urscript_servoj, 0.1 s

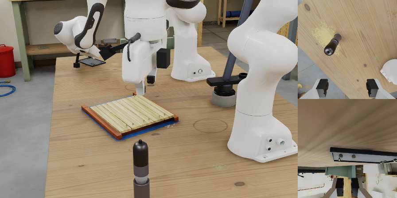R joints 9 43 -32 112 -22 56 -46, 512 -651 53, -55 -47 -69, 67 -74 -2, 11. L joints -7 -23 -17 142 -8 61 -50, 438 542 330, 0 0 -100, -50 -86 0, 60. Camera 587 1299 625, -18 -90 -40, -98 21 -2
servoj([0.1513, 0.7530, -0.5548, 1.9603, -0.3855, 0.9780, -0.8082]) # right
rq_move(220) # right
servoj([-0.1295, -0.4034, -0.3007, 2.4779, -0.1313, 1.0569, -0.8654]) # left
rq_move(65) # left

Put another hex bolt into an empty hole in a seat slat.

servoj([0.1436, 0.8141, -0.5539, 1.9209, -0.3858, 0.9728, -0.7777]) # right
servoj([-0.1292, -0.4029, -0.3011, 2.4773, -0.1303, 1.0574, -0.8658]) # left
